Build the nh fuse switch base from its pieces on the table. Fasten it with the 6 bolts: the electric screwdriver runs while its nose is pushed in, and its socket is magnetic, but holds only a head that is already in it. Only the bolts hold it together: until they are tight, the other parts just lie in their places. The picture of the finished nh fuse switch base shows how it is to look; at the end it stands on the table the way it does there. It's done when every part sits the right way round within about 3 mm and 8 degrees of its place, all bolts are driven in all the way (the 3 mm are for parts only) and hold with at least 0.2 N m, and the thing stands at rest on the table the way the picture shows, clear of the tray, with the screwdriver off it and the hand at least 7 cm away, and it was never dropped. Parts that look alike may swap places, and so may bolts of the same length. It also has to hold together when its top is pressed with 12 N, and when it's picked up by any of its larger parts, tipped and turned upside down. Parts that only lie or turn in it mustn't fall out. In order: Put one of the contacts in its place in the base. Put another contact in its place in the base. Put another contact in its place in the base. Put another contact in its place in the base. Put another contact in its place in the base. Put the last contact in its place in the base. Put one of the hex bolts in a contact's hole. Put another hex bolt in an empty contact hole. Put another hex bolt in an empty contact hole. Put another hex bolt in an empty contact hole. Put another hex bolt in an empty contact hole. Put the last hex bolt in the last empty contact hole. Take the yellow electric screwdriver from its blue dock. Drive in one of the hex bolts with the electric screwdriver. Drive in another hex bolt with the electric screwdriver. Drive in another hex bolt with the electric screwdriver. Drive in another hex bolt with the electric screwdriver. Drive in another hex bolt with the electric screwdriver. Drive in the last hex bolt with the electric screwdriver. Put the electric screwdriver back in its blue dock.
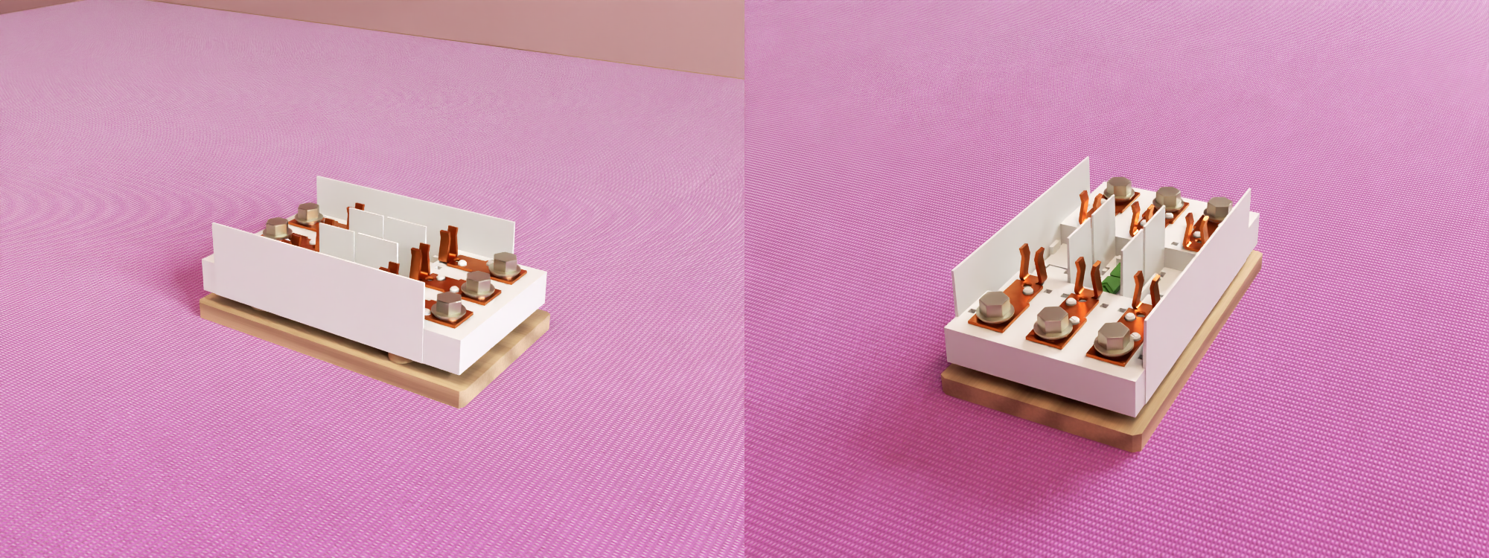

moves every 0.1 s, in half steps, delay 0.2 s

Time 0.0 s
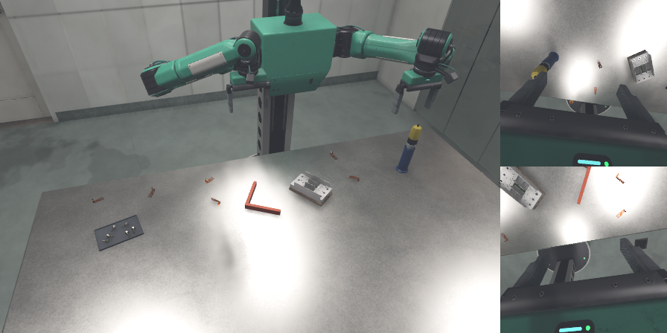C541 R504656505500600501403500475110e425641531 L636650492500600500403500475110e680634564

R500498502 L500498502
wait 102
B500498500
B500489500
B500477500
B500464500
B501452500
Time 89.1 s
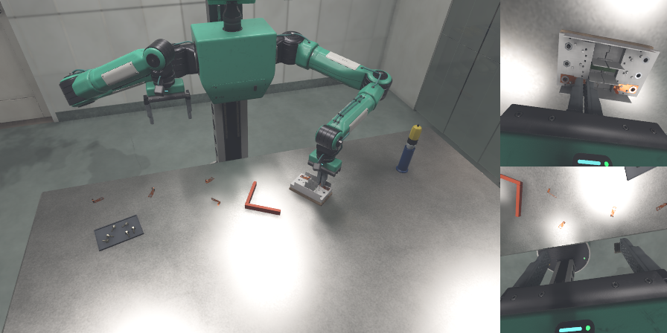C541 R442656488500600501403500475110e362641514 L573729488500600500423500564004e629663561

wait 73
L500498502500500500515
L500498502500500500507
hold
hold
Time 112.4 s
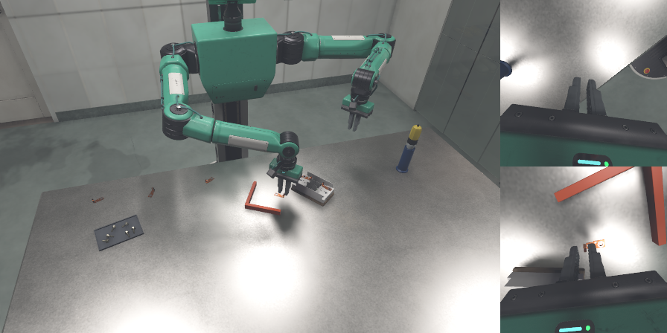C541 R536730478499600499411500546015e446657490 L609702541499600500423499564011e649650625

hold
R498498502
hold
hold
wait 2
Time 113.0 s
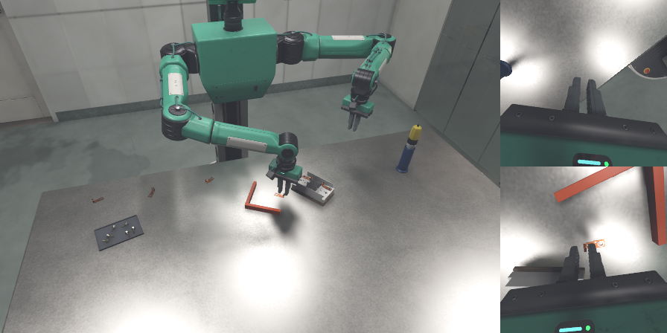C541 R536730478500600500411500546015e445658490 L609702541499600500423499564011e649650625

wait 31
R498502502
R500510506500502500500
R501520508
R501524510500502500500
R501520508498502500500
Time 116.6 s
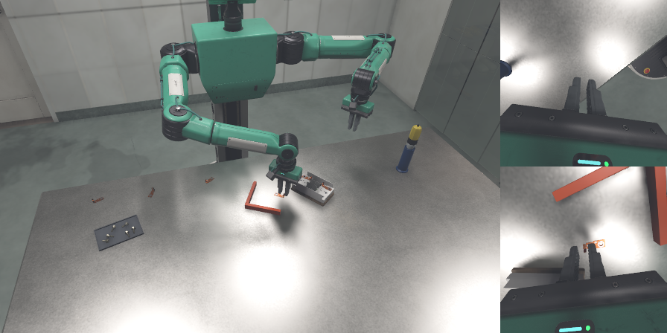C541 R537731479500600500412500547015e445659490 L609702541499600500423499564011e649650625

R500512506498502500500
R500508504
R498502504
hold
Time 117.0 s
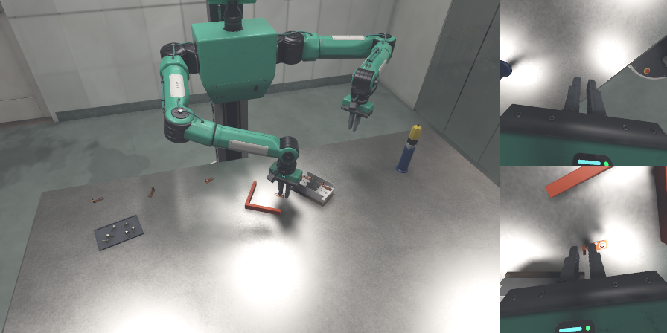C541 R537736480500600500412500548015e446661490 L609702541499600500423499564011e649650625

hold
R498498500500500500495
hold
R498498502500500500497
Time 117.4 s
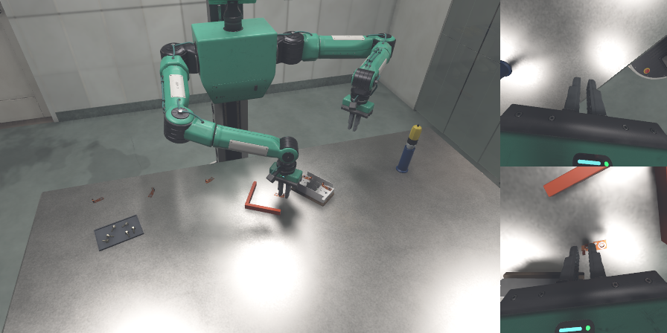C541 R537736480500600500412500548010e446661490 L609702541499600500423499564011e649650625

hold
R498498502500500500497
hold
hold
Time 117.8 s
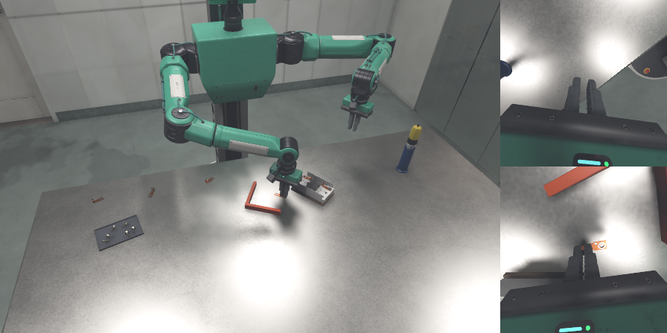C541 R537736480499600500412500548004e446661490 L609702541499600500423499564011e649650625

R498498502500500500505
hold
hold
hold
hold
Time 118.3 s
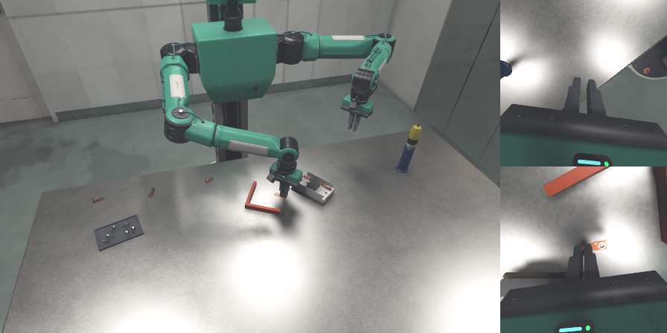C541 R537736480499600500412499548004e447661490 L609702541499600500423499564011e649650625

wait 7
R498496500
R498490500
R502474502500502498500
R506458506500504498500
R523438512500510500500
R547422521500516500500
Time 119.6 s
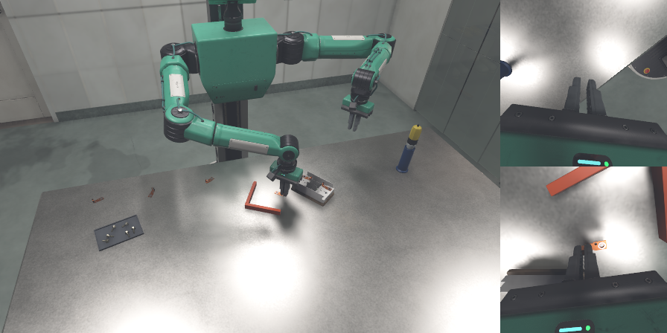C541 R538733480500600500413500549004e446660490 L609702541499600500423499564011e649650625

R566434528500520500500
R576462531498522500500
R560494526498518500500
R533514514
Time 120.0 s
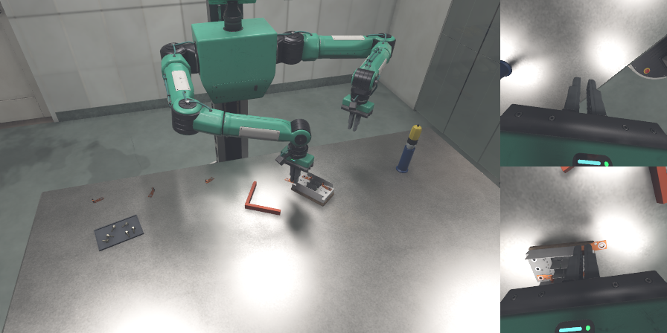C541 R548720484500600500419500559004e454654491 L609702541499600500423499564011e649650625

R508518505
hold
R498500502
hold
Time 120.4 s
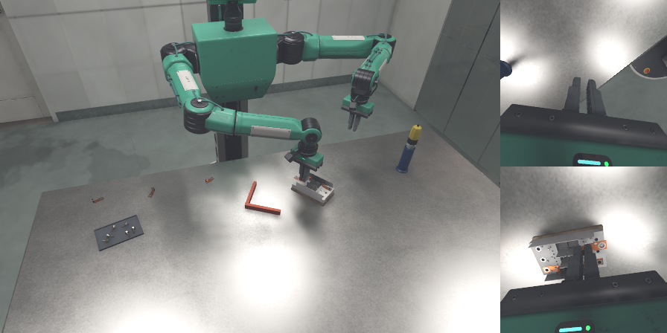C541 R555722487500600499423500563004e463655494 L609702541499600500423499564011e649650625

hold
hold
hold
hold
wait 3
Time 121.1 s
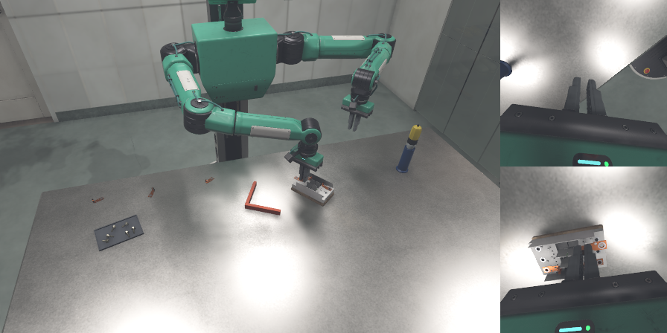C541 R555722487500600499423500563004e463655494 L609702541499600500423499564011e649650625

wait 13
R498500500
R500504500
R504506500
R504508500
R504508498500500502500
R502508500
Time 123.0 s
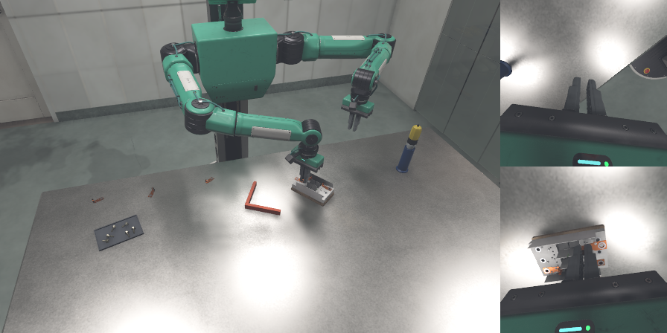C541 R556723487500600499423500563004e463656494 L609702541499600500423499564011e649650625

R502508500
R498508500
R498508500
R496508502
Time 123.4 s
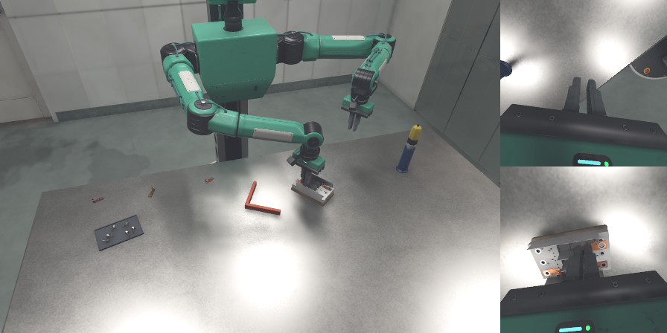C541 R557726486499600500423499563004e465657495 L609702541499600500423499564011e649650625

R498506502
R498504502
R498504502
R496504502
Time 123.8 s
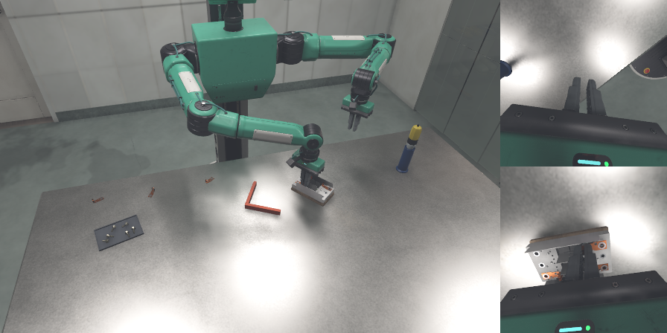C541 R557727486499600500423499563004e465658495 L609702541499600500423499564011e649650625

R496504502
hold
R498506502
R498496502
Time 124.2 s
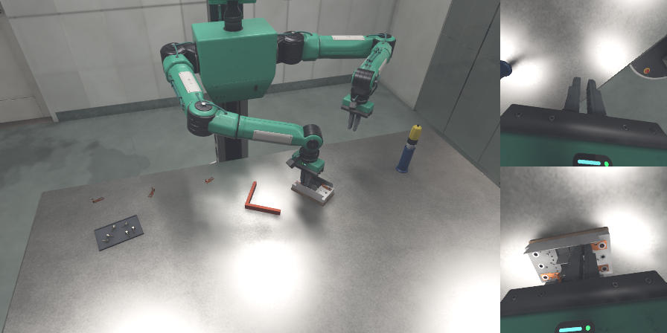C541 R557728486499600499423499563004e465658495 L609702541499600500423499564011e649650625

hold
hold
hold
hold
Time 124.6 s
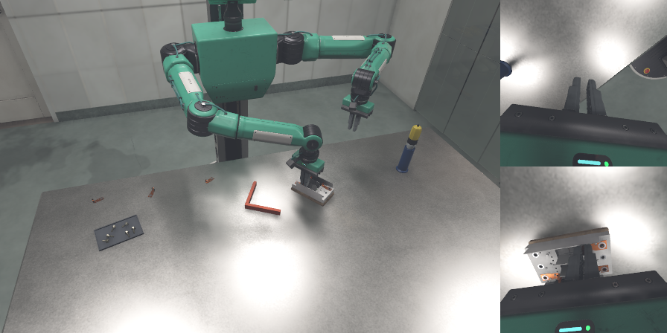C541 R557728486499600499423499563004e465658495 L609702541499600500423499564011e649650625

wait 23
R498500500
hold
hold
hold
hold
hold
R498500502
R498502502
R498502502
hold
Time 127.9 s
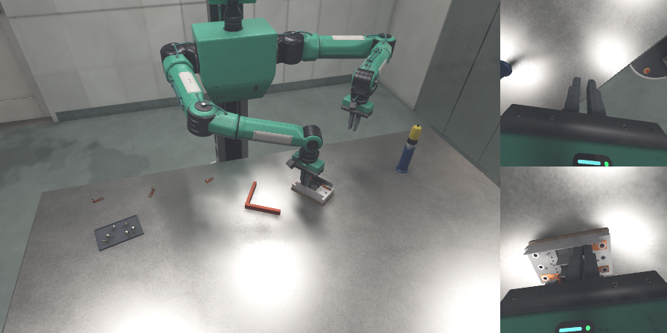C541 R557729486499600499423499563004e465658495 L609702541499600500423499564011e649650625

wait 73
R498502502500500500514
R498502502500500500507
hold
hold
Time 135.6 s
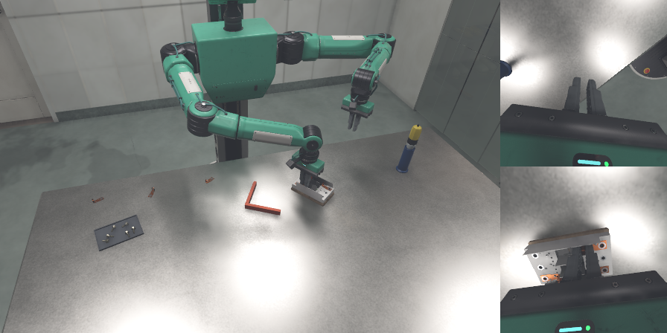C541 R557729486499600499423499563015e465658495 L609702541499600500423499564011e649650625

R498496502
R498490502
R498484500
R498474500
R496468502
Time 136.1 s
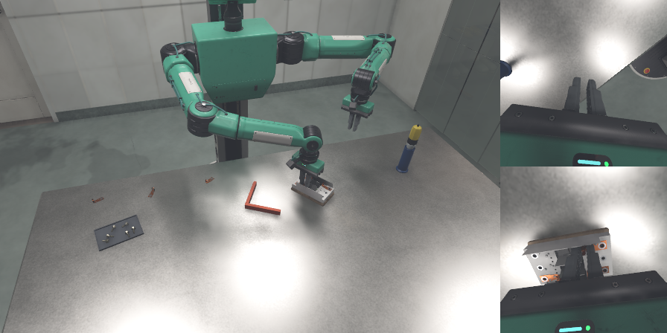C541 R557729486499600499423499563011e465658495 L609702541499600500423499564011e649650625

R494464504500502500500
R484466503500506498500
R457472507500520498500
R427482513500534500504
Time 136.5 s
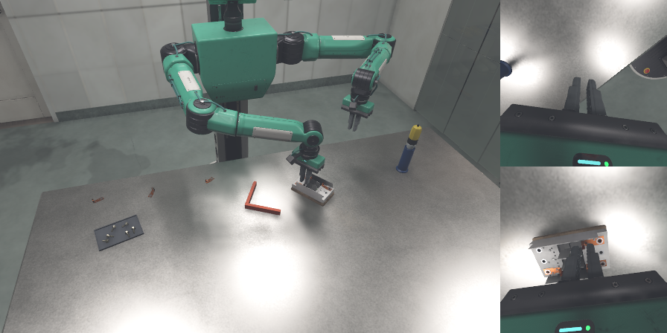C541 R556723486499600499423499564011e464655495 L609702541499600500423499564011e649650625

R405494516500542500500
R395504517500546500500
R391508519500548500500
R393508519500550500500
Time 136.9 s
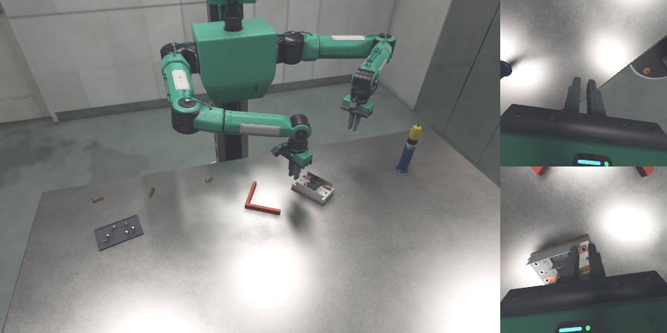C541 R544719488499600499438500578015e451653491 L609702541499600500423499564011e649650625

R393508517500550500500
R393510517502550500503
R395508517502548500500
R395508517500548500500
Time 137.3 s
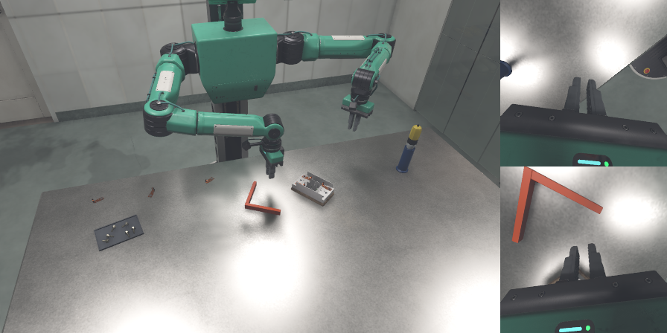C541 R519721492500600499473501596015e424653488 L609702541499600500423499564011e649650625

R395508517500550500500
R395508517500548500503
R395508519502548500497
R393510519502548500500e400500534
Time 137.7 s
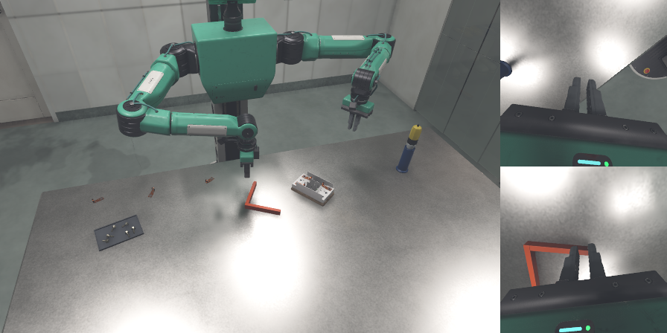C541 R500723495500600499504501600018e408654490 L609702541499600500423499564011e649650625

R397510517500548500500 Le500500496
R399508517500548500500e405502546
R405508516500544500500 Le500490496
R417518515502538502500
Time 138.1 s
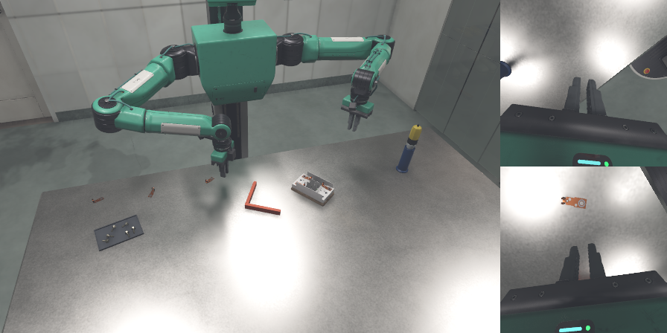C541 R475725499500600499542501591015e381654500 L609702541499600500423499564011e649650625

R447514509500524500500
R472520506500512500500
R490510501
hold
